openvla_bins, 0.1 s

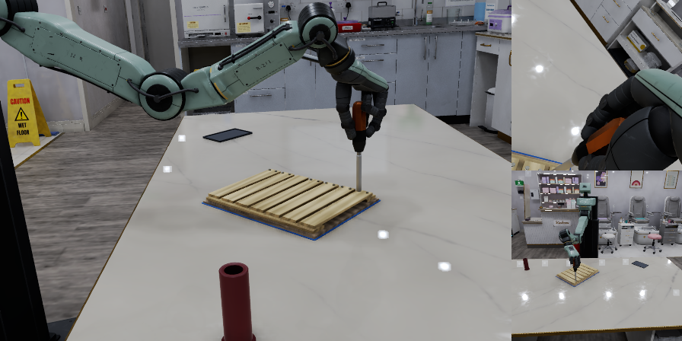R 226 -89 1115, 6 95 32, 85 -21 48, 18, tips 20 36 148, 33 71 150, 8 76 150, -13 52 67. Base. Camera 445, -5 -95 -32

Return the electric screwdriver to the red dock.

128 128 128 128 128 128 8 128 128 128 128 128 128 128 128 128 128 128 128 128 128 128
